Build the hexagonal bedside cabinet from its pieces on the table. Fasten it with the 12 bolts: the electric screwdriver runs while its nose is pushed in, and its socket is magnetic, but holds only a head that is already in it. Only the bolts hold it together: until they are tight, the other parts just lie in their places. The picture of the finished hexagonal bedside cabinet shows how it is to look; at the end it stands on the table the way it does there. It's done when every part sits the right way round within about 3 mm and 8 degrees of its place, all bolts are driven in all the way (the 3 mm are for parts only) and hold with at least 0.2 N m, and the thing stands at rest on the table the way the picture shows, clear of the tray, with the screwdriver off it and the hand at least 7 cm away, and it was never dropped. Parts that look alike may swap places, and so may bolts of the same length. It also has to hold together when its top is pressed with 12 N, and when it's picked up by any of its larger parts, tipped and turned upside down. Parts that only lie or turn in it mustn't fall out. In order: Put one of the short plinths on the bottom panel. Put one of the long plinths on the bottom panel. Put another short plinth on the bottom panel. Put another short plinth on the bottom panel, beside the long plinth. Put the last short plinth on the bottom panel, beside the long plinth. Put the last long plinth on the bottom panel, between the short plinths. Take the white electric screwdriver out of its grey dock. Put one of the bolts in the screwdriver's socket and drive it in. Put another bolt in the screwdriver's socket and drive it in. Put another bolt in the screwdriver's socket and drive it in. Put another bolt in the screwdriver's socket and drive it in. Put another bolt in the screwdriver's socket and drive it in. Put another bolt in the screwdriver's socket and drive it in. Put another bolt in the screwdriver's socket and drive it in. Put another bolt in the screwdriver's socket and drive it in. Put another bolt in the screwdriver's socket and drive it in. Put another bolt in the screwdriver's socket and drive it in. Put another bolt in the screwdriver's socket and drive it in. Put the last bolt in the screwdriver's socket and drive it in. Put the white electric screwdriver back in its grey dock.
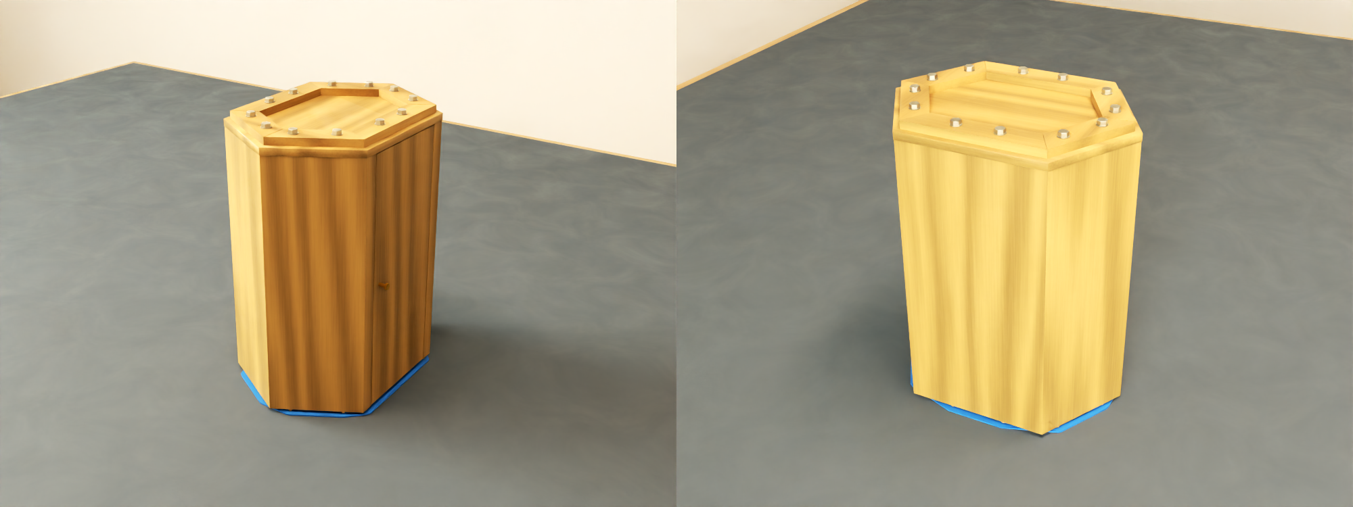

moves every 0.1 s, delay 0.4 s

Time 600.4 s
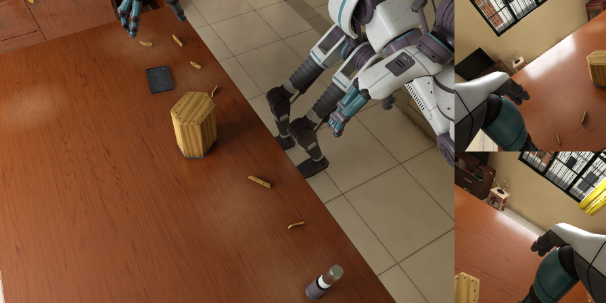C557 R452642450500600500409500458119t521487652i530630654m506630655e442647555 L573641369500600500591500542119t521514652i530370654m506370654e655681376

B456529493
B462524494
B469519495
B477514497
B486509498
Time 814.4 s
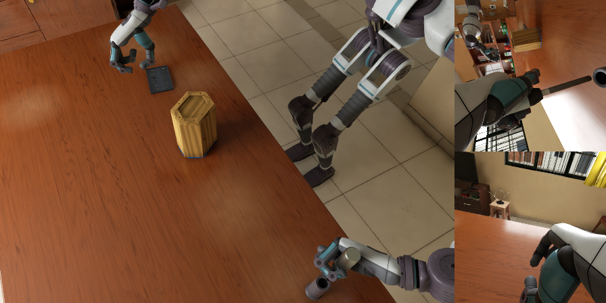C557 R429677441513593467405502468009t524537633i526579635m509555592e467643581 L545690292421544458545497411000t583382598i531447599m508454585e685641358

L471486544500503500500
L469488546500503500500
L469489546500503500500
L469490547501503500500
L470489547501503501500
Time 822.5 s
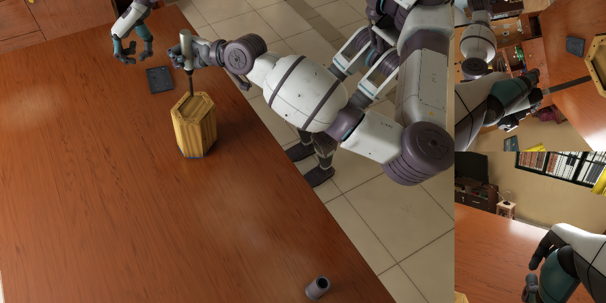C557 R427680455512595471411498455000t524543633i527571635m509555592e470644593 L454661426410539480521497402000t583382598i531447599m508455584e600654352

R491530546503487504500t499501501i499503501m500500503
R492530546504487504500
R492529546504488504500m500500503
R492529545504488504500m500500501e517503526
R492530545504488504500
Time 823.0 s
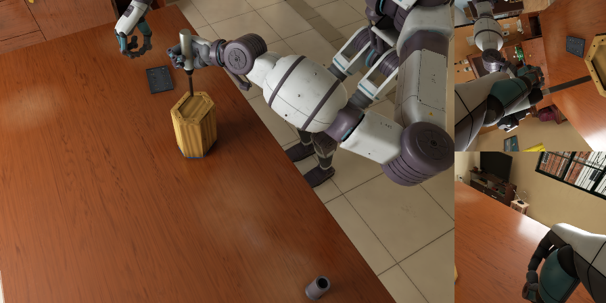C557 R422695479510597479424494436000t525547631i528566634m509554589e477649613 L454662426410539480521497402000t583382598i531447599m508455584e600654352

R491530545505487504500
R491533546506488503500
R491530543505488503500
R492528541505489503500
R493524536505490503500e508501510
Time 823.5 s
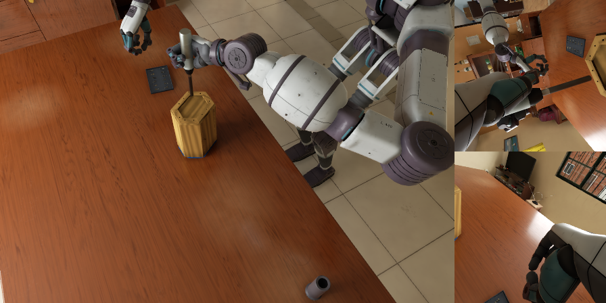C557 R417710502506599487440494420000t524546633i527571635m509554593e486651628 L454661426410538479521497402000t583382598i531447599m508455584e600654352

R494520530504491503500
R496514522503494502500
R498510514503496501500
R499505508
hold
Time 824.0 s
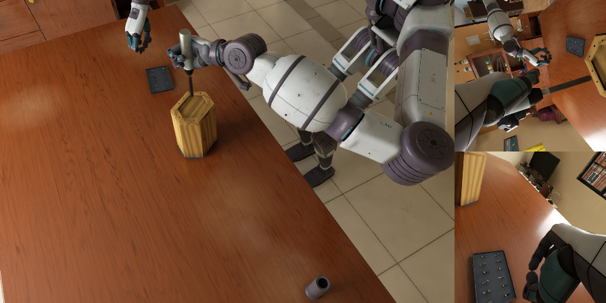C557 R413724524502600497457498410000t524546633i527571635m509554593e492654635 L454661427410538479521497402000t583382598i531447599m508455584e600654352

hold
hold
R500500500
hold
hold
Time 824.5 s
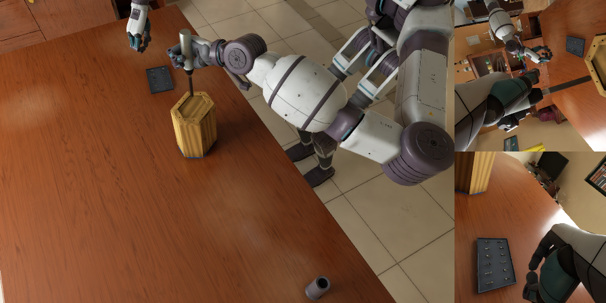C557 R412728529500600500462500407000t524546633i527571635m509554593e494654637 L454661426410538479521497402000t583382598i531447599m508455584e600654352

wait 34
R502501500500498500500
R504503499500495500500
R507505496500492500500
R510506494499489500500
R512509493499486500500
R513512493499484500500
R513512492500483500500
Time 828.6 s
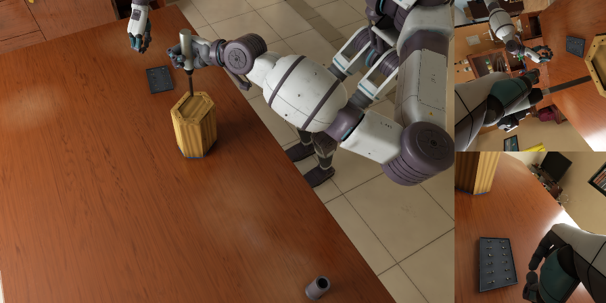C557 R413729529500600500466500406000t524546633i527571635m509554593e494655637 L454661426410538479521497402000t583382598i531447599m508455584e600654352

R513513492500483500500e493505490
R512513492500482500500
R510513493499482500500
R510515494499483499500
R509516495500484499500
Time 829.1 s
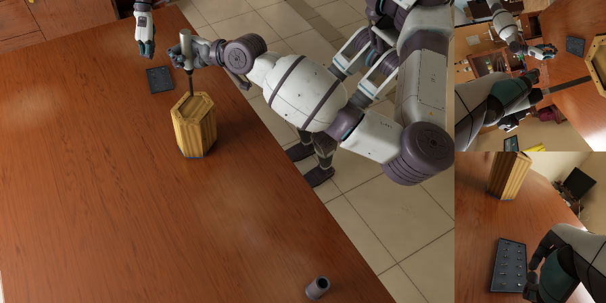C557 R419734525500600499492499400000t524546633i527571635m509554593e492658634 L454661426410539479521497402000t583382598i531447599m508455584e600654352

R507515495500487500500
R504513496500490500500
R502510498500493500500
R501506498
R500502500501499500500
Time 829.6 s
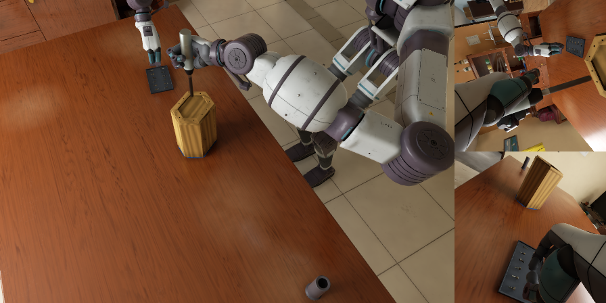C557 R425742522500600498523498403000t524546633i527571635m509554593e488663628 L454661426410539479521497402000t583382598i531447599m508455584e600654352

hold
R500500500500500500500
hold
hold
hold
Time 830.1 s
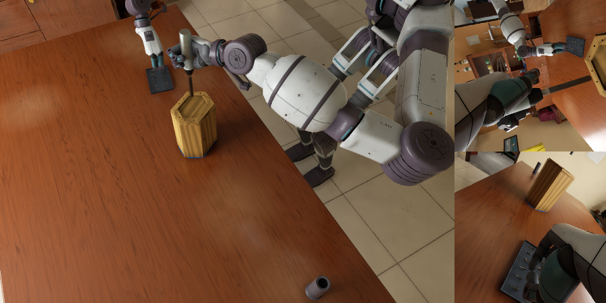C557 R425745521500600498531498405000t524546633i527571635m509554593e487665625 L454661426410538479521497402000t583382597i531447599m508455584e600654352

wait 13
R501501500
R503504501
R504509502
R505514502e501501501
R506517502
R505515501
R504513501
R502508500
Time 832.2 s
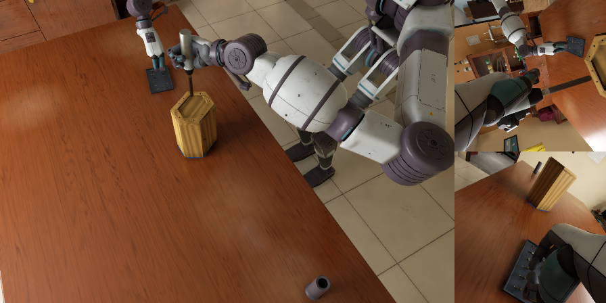C557 R426748521500600498531498405000t524546633i527571635m509554593e487666625 L454661426410538479521497402000t583382597i531447599m508455584e600654352

R501505501
hold
R500502501
R500501500
hold
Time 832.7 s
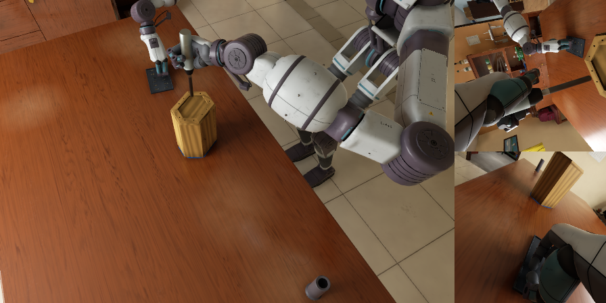C557 R428754521500600498531498405000t524546633i527571635m509554593e488668625 L454661426410538479521497402000t583382597i531447599m508455584e600654352

hold
hold
Rt500499500
hold
hold
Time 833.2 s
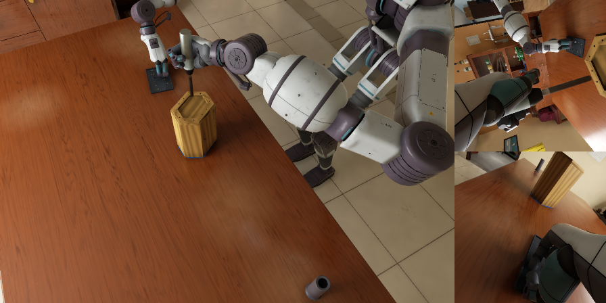C557 R428755522500600498531498405000t524546633i527571635m509554593e488668625 L454661426410538479521497402000t583382597i531447599m508455584e600654352

R500501500
R500502500t501500501
hold
Rt500503500i500496500
Rt500504500
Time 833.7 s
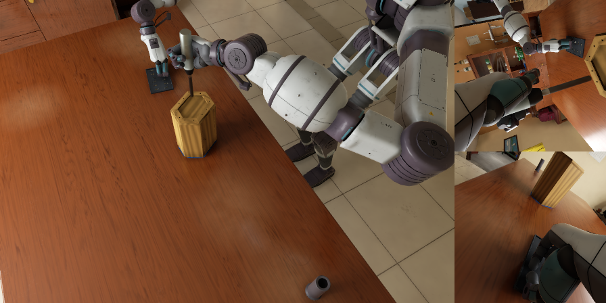C557 R428755522500600498531498405000t524546633i527571635m509554593e488668625 L454661426410538479521497402000t583382597i531447599m508455584e600654352

Rt499504500i500496500
Rt500499500i500500501
Rt500502499i500498500m500500498
R500502501t501504497i501496498m500499496
Rt501505498
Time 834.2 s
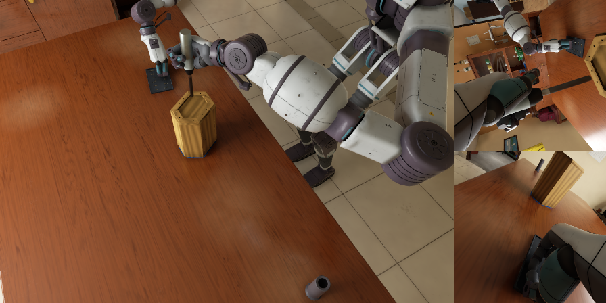C557 R428755521500600498531498405000t524549633i528567635m509554593e488668625 L454661426410538479521497402000t583382597i531447599m508455584e600654352

Rm500500496
Rt500503499m500500496
R500502500m500500496
Rm500500496
Ri500497499m500500496
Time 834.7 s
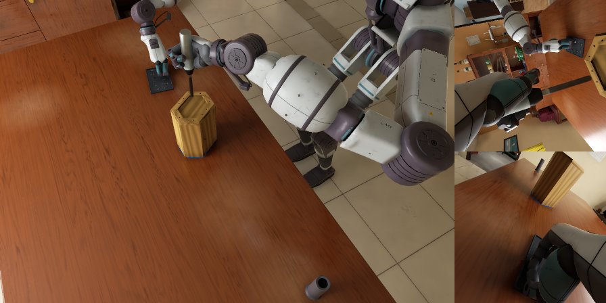C557 R428755522500600498531498405000t525550632i528566634m509553589e488668625 L454661426410538479521497402000t583382597i531447599m508455584e600654352

Rm500500496
Rm500501497
Rm500501498
Rm500502498e517550500
hold
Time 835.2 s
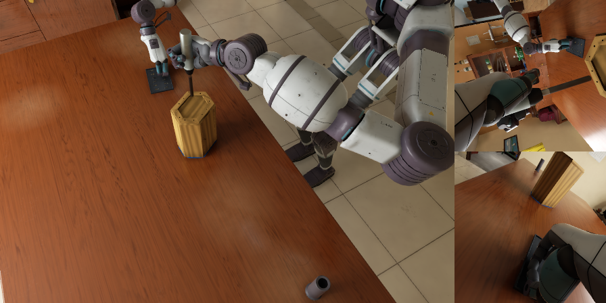C557 R428755521500600498531498405000t524550633i528566634m509554583e488668625 L454661426410538479521497402000t583382597i531447599m508455584e600654352

R500501503t501504498
R499498504t501502499i500499500m500500501
R499494501m500499502
R498490498t501503498
R496487499t501504498i501497499m500500501 Lm500497493
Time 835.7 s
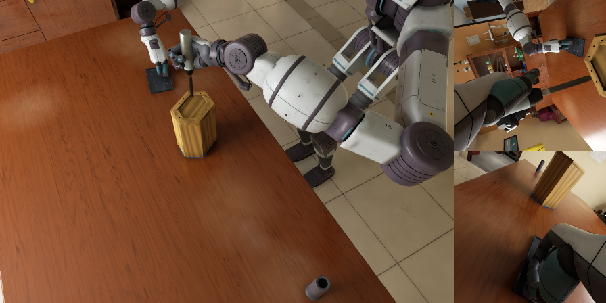C557 R428755521501600498531498405000t524550633i528565634m509556579e490677625 L454662426410539479521497402000t583382597i531447599m508455584e600654352

R496485499m500501499
R495486499
R495488498m500500498 Li501501494
R496491499
R498494499m500500499
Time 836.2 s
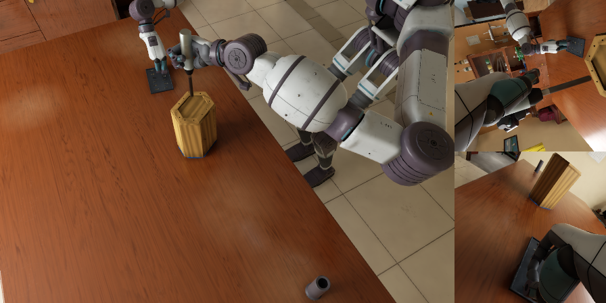C557 R427751521500600498531498405000t525550633i528565635m509555581e492679625 L454661426410538479521497402000t583382597i531447599m508455584e600654352

Li500501494
hold
R500500501
Lm499497493
Li500501494
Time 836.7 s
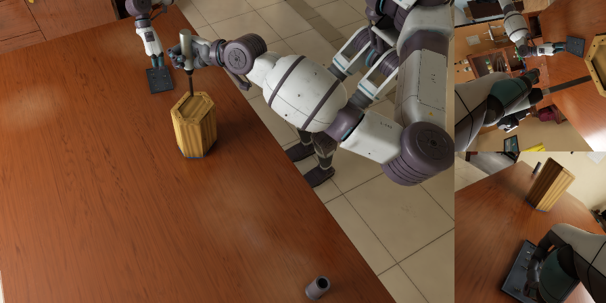C557 R425746521500600498531498405000t525550633i528565635m509556579e490678624 L454661426410538479521497402000t583382597i532448599m508455584e600654352

hold
Lm500497493
Li500501494
Rt501505498
hold
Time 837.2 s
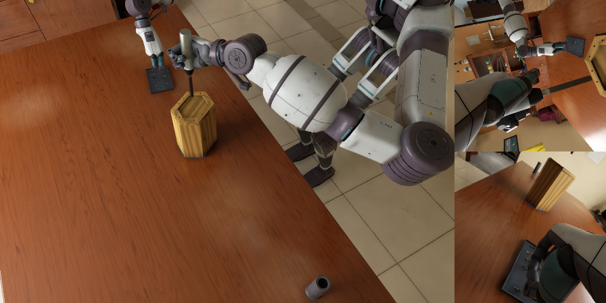C557 R425746521500600498531498405000t525550633i528565635m509556579e490678624 L454661426410538479521497402000t583382597i531448598m507455583e600654352

Li500501493
Lm500497493
hold
hold
hold
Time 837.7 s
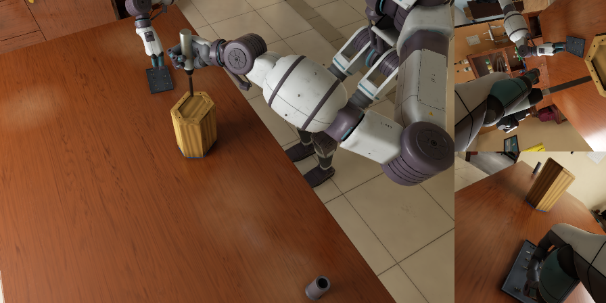C557 R425746521500600498531498405000t525550633i528565635m509556579e490678624 L454661426410538479521497402000t583382597i531449598m508456583e600654352

Lm499497493
hold
hold
Rt501504497
Ri500497499 Lm500497493
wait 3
Ri500498499
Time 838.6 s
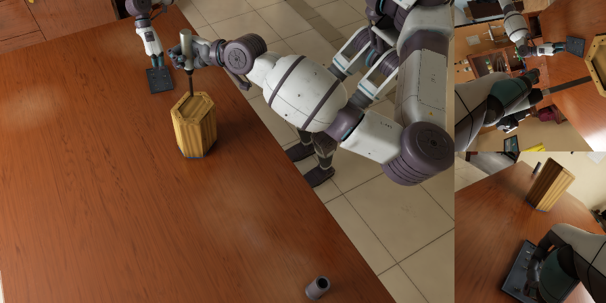C557 R425746521500600498531498405000t525550633i528565635m509556579e490678624 L454661426410538479521497402000t583382597i531449598m507456582e600654352

hold
hold
hold
hold
hold
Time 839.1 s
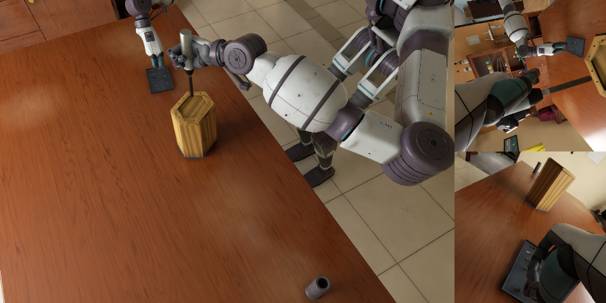C557 R425746521500600498531498405000t525550633i528565635m509556579e490678624 L454661426410538479521497402000t583382597i531449598m508456582e600654352

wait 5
Rt501505497
hold
hold
hold
hold
R500499500
R500496499500501501500 L499497500501500499500
R500491498500503503500 L497494500503500499500
R500484496500507505500 L493490500506499498500
R500477494499509508500 L488488501509499497500e489496503
R499470490498512510500 L480487502512498496500
R499466486497513512500e507482517 L474490501515498495500
R498466483495514513500 L470494500516498495500
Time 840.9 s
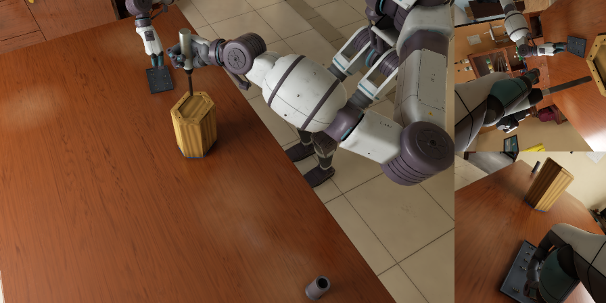C557 R425744520498600498528499404000t524550633i528565635m509556579e491676626 L453660426410539480521499402000t583382597i531449598m508456582e599654352

R498467480494513514500 L469497500517498495500e477506510
R498468478492512514500 L469499501517498496500
R497468477491511514500 L469501501517497496500
R497470476489510513500 L469506501517497495500
R496471473488509514500 L469506500516498496500
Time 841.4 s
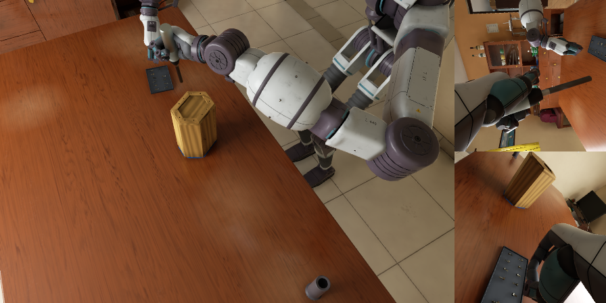C557 R424730515480598497508499400000t525550633i528565635m509556579e494670633 L443656427414549487524518405000t583382597i531449598m508456582e591655355

R494471472487507514500 L473507499514498496500
R494472471486506514500 L478507499512498497500
R494473471485504513500 L486505500509498498500
R495475471485502513500 L492504501505499499500
R494475470484500513500 L497500500502499500500
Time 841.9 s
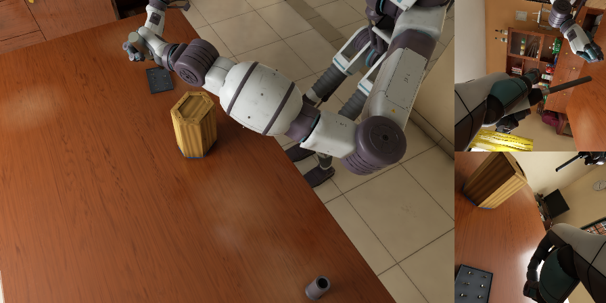C557 R421713502457589488491483402000t525550633i528565635m509556579e496668635 L427658428418558500530544415000t583382597i531449598m508456582e579661362

R493475469484499513500t501505497
R493476469484498513500
R492477469484496512500
R491478469484494511500
R490478469484492511500
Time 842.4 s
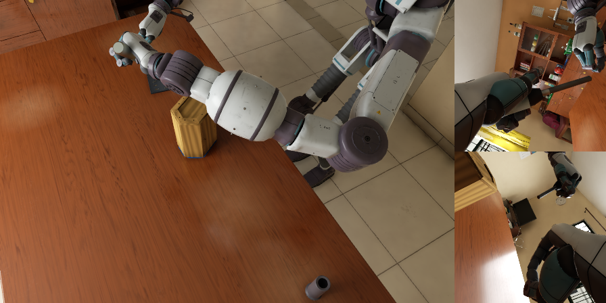C557 R417699486438573470492456410000t525550633i528565635m509556579e495678631 L419661428420560507534554423000t583382597i531449598m508456582e573666366

R490479469485491511500
R488479470486490510500
R487481470487488509500
R487484470488487508500
R488488473490488507500
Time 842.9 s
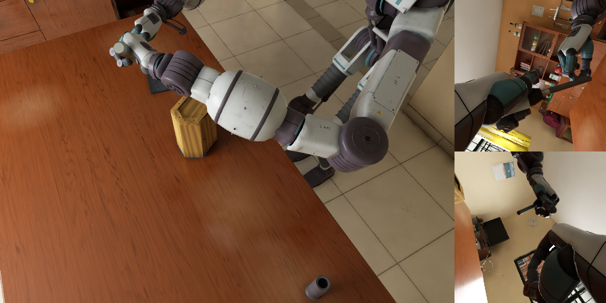C557 R413685469430549447509433426000t525550633i528565635m509556579e494692620 L419661428420559506534554423000t583382597i531449598m508456582e574666366

R490491478492490506500
R492494486495492504500
R495496491497495502500
R498497496499498501500
hold
